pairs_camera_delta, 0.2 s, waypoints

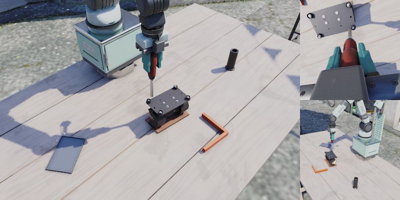R 7 -118 876, 0 71 71, -84 38 -38, 34. Camera 814, -1 -71 -71

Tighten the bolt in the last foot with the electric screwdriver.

position x=+30 y=-15 z=+9 rotation rx=+0.0 ry=+0.0 rz=+0.0 grip=-34
